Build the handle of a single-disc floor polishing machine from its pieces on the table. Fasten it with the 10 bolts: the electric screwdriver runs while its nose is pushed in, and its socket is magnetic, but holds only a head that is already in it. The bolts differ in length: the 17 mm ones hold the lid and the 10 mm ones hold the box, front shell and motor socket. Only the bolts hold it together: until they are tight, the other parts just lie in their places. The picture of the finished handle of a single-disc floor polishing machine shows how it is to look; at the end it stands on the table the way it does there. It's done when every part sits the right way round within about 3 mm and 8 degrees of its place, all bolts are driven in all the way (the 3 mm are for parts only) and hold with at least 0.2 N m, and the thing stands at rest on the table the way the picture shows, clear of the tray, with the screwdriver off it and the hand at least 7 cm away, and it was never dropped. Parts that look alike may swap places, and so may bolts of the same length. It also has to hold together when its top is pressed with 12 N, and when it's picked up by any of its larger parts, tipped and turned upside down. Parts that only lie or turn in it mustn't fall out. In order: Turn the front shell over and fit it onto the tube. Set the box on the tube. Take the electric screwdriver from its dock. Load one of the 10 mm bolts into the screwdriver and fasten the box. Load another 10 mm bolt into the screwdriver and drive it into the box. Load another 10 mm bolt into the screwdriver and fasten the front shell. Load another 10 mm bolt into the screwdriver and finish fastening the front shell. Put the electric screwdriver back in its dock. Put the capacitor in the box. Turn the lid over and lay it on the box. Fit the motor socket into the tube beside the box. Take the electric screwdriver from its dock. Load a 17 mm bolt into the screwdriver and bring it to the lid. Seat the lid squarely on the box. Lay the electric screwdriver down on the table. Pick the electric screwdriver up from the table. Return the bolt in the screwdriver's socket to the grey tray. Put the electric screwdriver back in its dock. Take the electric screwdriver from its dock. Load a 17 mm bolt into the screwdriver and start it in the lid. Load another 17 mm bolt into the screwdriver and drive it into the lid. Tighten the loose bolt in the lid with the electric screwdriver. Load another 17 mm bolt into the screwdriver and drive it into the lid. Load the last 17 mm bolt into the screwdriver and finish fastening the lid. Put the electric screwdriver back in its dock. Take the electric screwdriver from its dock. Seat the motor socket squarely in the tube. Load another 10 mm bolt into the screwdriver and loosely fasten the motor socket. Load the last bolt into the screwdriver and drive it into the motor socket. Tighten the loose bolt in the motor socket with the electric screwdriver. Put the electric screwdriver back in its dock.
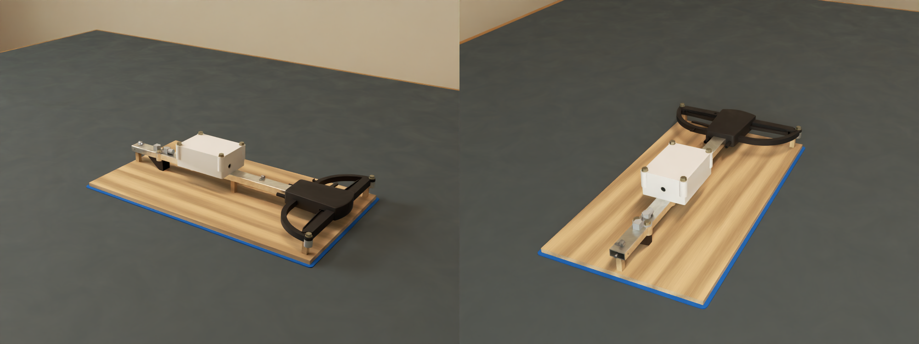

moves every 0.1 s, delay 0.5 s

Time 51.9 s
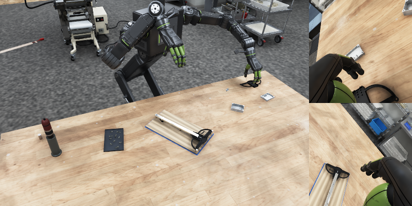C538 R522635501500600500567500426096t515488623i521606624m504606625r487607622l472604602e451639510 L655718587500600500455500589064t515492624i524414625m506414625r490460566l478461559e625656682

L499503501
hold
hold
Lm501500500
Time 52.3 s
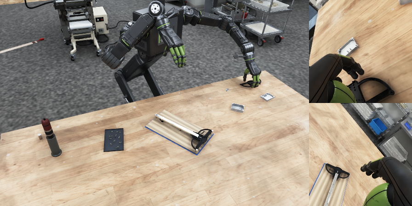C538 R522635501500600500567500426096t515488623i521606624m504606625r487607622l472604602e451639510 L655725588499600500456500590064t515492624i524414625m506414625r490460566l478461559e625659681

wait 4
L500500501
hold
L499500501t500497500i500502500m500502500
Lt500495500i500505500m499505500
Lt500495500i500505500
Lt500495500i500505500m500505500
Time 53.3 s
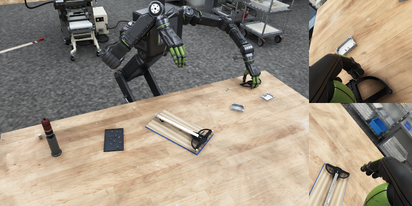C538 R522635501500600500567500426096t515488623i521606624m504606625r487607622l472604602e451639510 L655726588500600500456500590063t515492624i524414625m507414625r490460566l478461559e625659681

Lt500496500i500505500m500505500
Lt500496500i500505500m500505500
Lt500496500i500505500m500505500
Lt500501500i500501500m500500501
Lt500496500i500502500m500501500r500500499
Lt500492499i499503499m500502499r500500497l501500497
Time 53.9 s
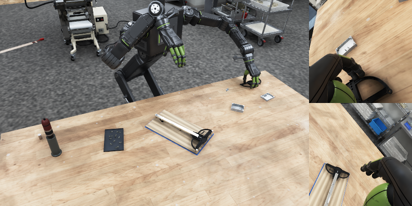C538 R522635501500600500567500426096t515488623i521606624m504606625r487607622l472604602e451639510 L655726588500600500456500590052t515487624i524420625m506418625r490460566l478461559e625659681

hold
L500500500t501492499i500504499m500504499r500500497
L500500500i500504500r500500497l500500498
Lm500503500l500500498e493519501
L499499500r500500497l500499498
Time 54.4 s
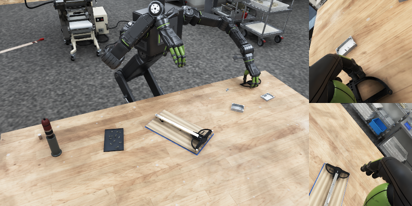C538 R522635501500600500567500426096t515488623i521606624m504606625r487607622l472604602e451639510 L655726588500600500455500590048t515485624i524423625m506421625r490460564l479461558e625659681

L499496501l500499498
L500490500r500499498l500499498
L500480500l500499498
L500475501r499499499
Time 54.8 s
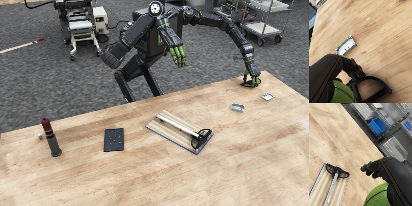C538 R522635501500600500567500426096t515488623i521606624m504606625r487607622l472604602e451639510 L655726588499600500455500590048t515485624i524423625m506421625r490460561l479461555e624662681

L500476501r499499499
L500482501
L499491501t500493499r500499499
L499496500
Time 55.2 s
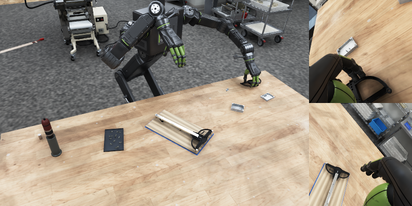C538 R522635501500600500567500426096t515488623i521606624m504606625r487607622l472604602e451638510 L655722588500600500455500590048t515485624i524423625m506421625r491459559l478459553e623663682

hold
hold
hold
hold
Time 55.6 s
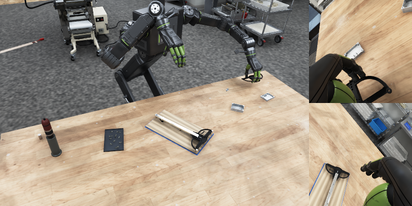C538 R522635501500600500567500426096t515488623i521606624m504606625r487607622l472604602e451638510 L655715588500600500455500590048t515485624i524423625m506421625r490458558l478459552e624660683

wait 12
Ri498500500m500487500r500495501
Ri496500500m500461491r500472499l501485506
Ri495500500m501444468r501440477l505454502
Rm502455454r502443452l507437477
Ri498500500m502479461r505469448l506455454
Rr502494470l504484459
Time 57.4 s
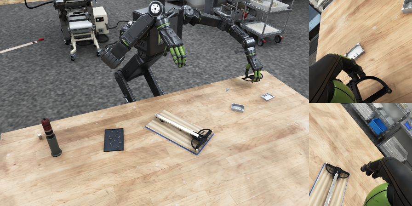C538 R522635501500600500567500426096t515488623i520606624m504597625r487603622l472604603e451638510 L655715588500600500455500590048t515485624i524423625m506421625r490458557l478459552e624660682

Rr500500490l500500480
Rr500500498l500501494
Rr500500498l501500497
hold
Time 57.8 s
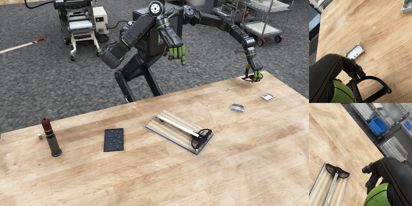C538 R522635501500600500567500426071t515488623i516604624m506544581r490540577l478539581e451638510 L655715588500600500455500590048t515485624i524423625m506421625r490458557l478459552e624660682

Lm500504499
hold
hold
hold
hold
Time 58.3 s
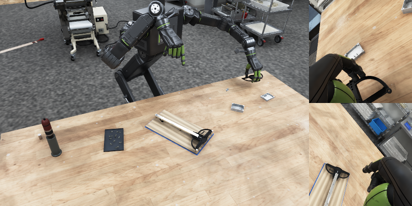C538 R522635501500600500567500426072t515488623i515606624m506544575r490540566l479539560e451638510 L655715588500600500455500590048t515485624i524423625m506421625r490458557l478459552e624660682

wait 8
Lt501493500
hold
hold
hold
hold
hold
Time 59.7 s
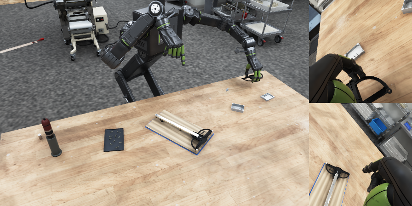C538 R522635501500600500567500426072t515488623i515606624m506544575r490540566l479539559e451638510 L655715588500600500455500590048t515485624i524423625m506421625r490458557l478459552e624660682

Lt500493499
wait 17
R500500502501500499500
R502502503503501498500
R504504506505501497500
R507506508507502496500
R509508511510503495500e499503500
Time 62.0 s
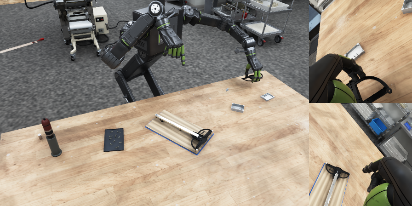C538 R522635501500600500567500426072t515488623i515606624m506544575r490540566l479539559e451638510 L655715588500600500455500590048t516485624i524423625m506422625r490458557l478459552e624660682

R511509514513504494500
R512510517516505493500e498505501
R514511520520506493500
R514512523523507493500e495506501
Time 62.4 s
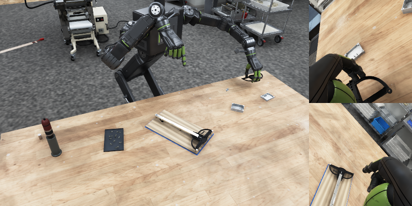C538 R524637503504600507566503425072t515488623i515606624m506544575r490540566l479539559e451640510 L655715588500600500455500590048t516485624i524423625m506422625r490458557l478459552e624660682

R515513526526509493500
R514509528529511493500e495508502
R515506529532512494500 Lt499493500
R514506529536514497500e494508502
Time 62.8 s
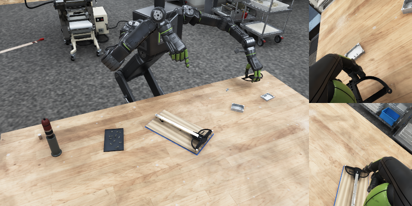C538 R530641511514595529561515422072t515488623i515606624m506544575r490540566l479539559e450642511 L655714588500600500455500589048t516485624i524423625m506422625r490458557l478459552e624659682

R513505529540516499500 Lt500493499
R512500528542518502500e494510503
R511497527545518505500
R510496524547519508500e493509504
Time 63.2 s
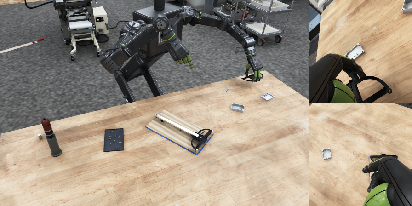C538 R537645524530573562551543426072t515488623i515606624m506544575r490540566l479539559e448645511 L655714588500600500455500589048t515485624i524423625m506422625r490458557l478459552e624660683

R510496519550520511500
R509494514552520515500
R509494509553518518500
R509495504554517521500e492507503
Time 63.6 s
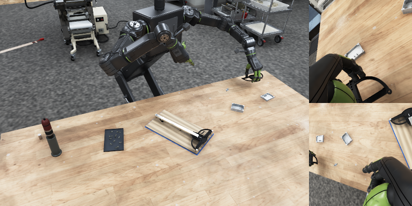C538 R544644537548527584533582454072t515488623i515606624m506544575r490540566l479539559e446650512 L655714588500600500455500589048t515485624i524423625m506422625r490458557l478459552e624660682

R508498500555517523500
R507500496556515525500
R507503494556513526500
R507507491556511527500
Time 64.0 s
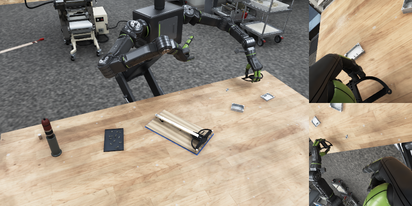C538 R549640543571480568508598520072t515488623i515606624m506544575r490540566l479539559e443654514 L655715588500600500455500590048t515485624i524423625m506422625r490458557l478459552e624660682

R505510489556509528500 Lt501493500
R504512489555508527500
R504514488554507526500e493509506
R503517489553506525500 Lt501492499
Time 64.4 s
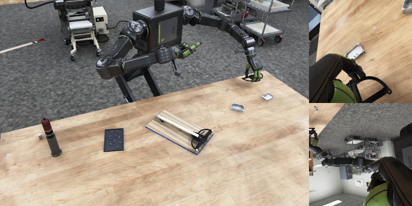C538 R554640540592472526492551586072t515488623i515606624m506544575r490540566l479539559e440657516 L655714588500600500455500590048t515485624i524423625m506422625r490458557l478459552e624661683

R502518489550505523500
R500519489548504521500
R500519490546504519500e494507505
R500520491543504518500
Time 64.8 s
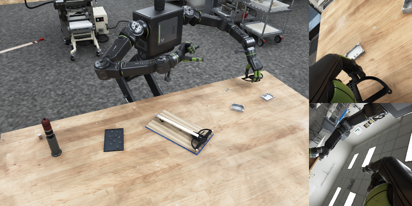C538 R557648533600508501502459591072t515488623i515606624m506544575r490540566l479539559e436660518 L655715588500600500455500590048t515485625i524423625m506422625r490458557l478459552e624661682

R499519492540504516500
R498517493536504514500
R498516494532503512500
R498515495528503510500
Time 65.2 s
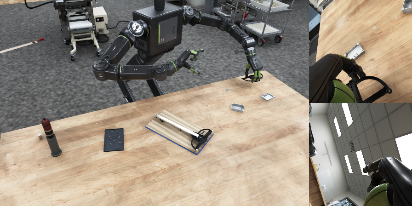C538 R558656529594533509525417550072t515488623i515606624m506544575r490540566l479539559e434662520 L655715588500600500455500590047t515485624i524423625m506422625r490458557l478459552e624661682

R498513496523503508500
R498510497519503507500e497505503
R498508498514502505500
R499505499509501503500
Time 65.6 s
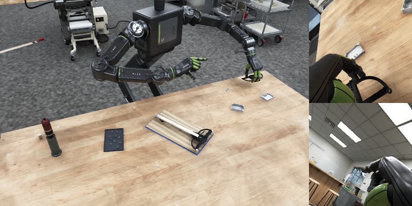C538 R557666526585544528547412494072t515488623i515606624m506544575r490540566l479539559e432662521 L655715588500600500455500590047t515485624i524423625m506422625r490458557l478459552e624661682

R499502500505501502500
hold
R499499501500500500500
hold
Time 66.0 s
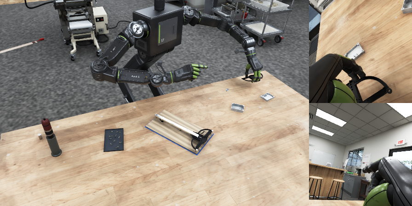C538 R557670525583543536554421472072t515488623i515606624m506544575r490540566l479539559e430664522 L655715588500600500455500590047t515485624i524423625m506422625r490458557l478459552e624661682

Lm500503500
hold
hold
Lt500493499
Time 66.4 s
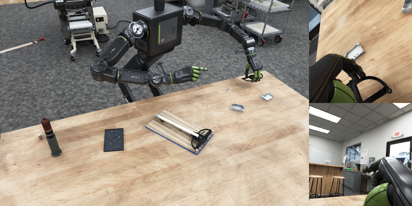C538 R557671525582543537555423468072t515488623i515606624m506544575r490540566l479539559e430664523 L655715588500600500455500590047t515485624i524423625m506422625r490458557l478459552e624661682

hold
hold
hold
hold
hold
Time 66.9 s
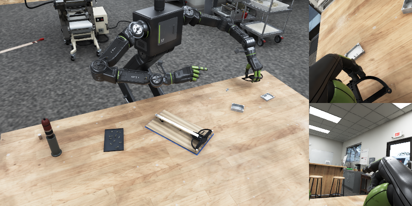C538 R557671525582543537555423468072t515488623i515606624m506544575r490540566l479539559e430664523 L655715588500600500455500590048t515485624i524423625m506421625r490458557l478459552e624661682

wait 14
Lm500504499
hold
hold
hold
hold
hold
hold
hold
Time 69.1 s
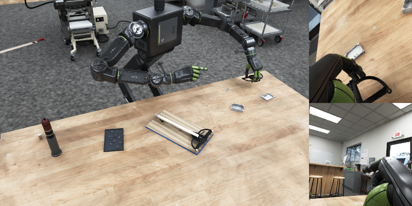C538 R557671525582543537555423468072t515488623i515606624m506544575r490540566l479539559e430664523 L655715588500600500455500590048t515485624i524423625m506422625r490458557l478459552e624661682

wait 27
Lt501493499
hold
hold
hold
Lt500493500
hold
hold
hold
hold
hold
hold
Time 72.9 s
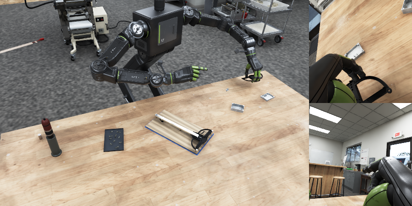C538 R557671525582543537555423468072t515488623i515606624m506544575r490540566l479539559e430664523 L655715588500600500455500590048t516485625i524423625m506422625r490458557l478459552e624661682

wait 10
R501499502500500499500 L497497499499499502500
R504500504501500497500 L493492495498498505500
R510500508502500495500 L487485490496497511500
R516500512503500493500 L480477484494495518500e503496493
R522501514503500490500t500511502i500489502 L475472480492493523500
R525502516504500489500 L472470477492493526500
R526502517504500489500t500514501i500487501 L471469477493493527500
